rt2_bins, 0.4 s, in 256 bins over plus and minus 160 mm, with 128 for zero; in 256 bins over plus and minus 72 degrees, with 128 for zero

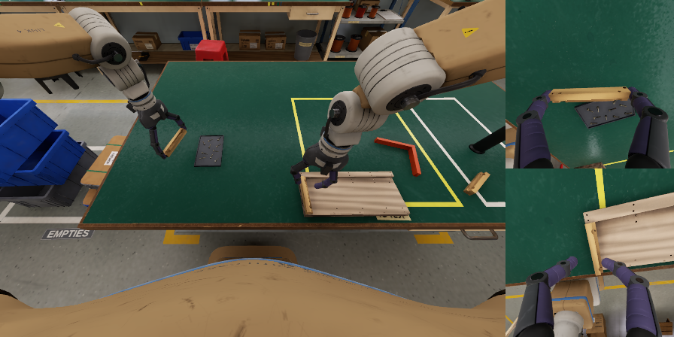R 323 -156 87, -3 6 -100, -23 -97 -5, 37, tips 0 -27 146, 0 26 147. L 497 275 68, 0 -11 -99, 95 -31 3, 113, tips 0 65 147, 0 -65 147. Base. Head 0 57. Camera 101 1 505, 54 0 -84, 0 -100 0

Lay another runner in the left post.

0 140 141 142 135 137 83 177 128 127 128 128 128 128 110 61 149 108 132 138 56 128 128 128 128 128 128 128 128 128 128 128
